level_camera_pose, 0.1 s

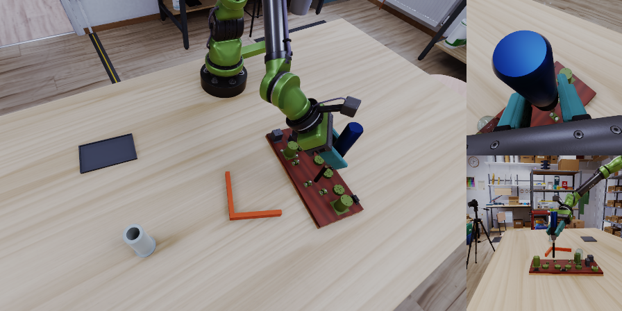R 263 421 298, 74 65 -19, -25 1 -97, 37. Camera 588, 6 83 56, 100 -7 0
R566605325574565481475501403037

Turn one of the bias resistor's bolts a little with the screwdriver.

R565605323574565481475500403001
